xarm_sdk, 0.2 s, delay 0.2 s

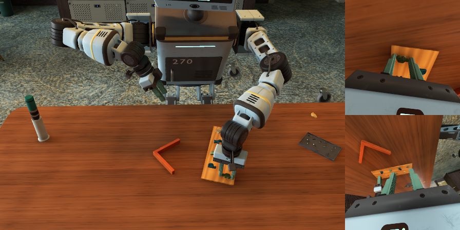R 377 -142 214, 0 50 -87, -98 15 9, 36. L 629 95 23, 0 -1 -100, -37 -93 1, 34. Base. Camera 1353 -120 893, -78 1 -63, 2 100 0
right.set_servo_cartesian([377.1, -141.7, 214.1, 174.2, 29.4, -101.5])
right.set_gripper_position(278)
left.set_servo_cartesian([629.4, 95.1, 22.9, 179.5, -0.2, -21.6])
left.set_gripper_position(265)
base.move(0.0, 0.0, 0.0)

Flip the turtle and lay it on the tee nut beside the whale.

right.set_servo_cartesian([377.9, -141.5, 214.1, 174.2, 29.4, -101.5])
left.set_servo_cartesian([631.3, 96.0, 20.0, 179.7, -0.1, -21.6])
left.set_gripper_position(204)
base.move(0.0, 0.1, 0.0)
